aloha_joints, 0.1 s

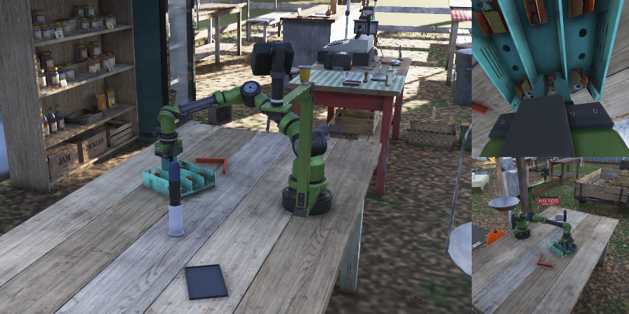R joints 35 65 63 74 -83 86 -154, 526 -25 40, 0 0 -100, 40 92 0, 22. Camera -346 1702 771, 32 -89 -33, -94 -34 1
[0.617, 1.140, 1.097, 1.300, -1.451, 1.509, -2.683, 0.23]

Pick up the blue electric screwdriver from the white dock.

[0.615, 1.129, 1.099, 1.296, -1.445, 1.520, -2.692, 0.23]
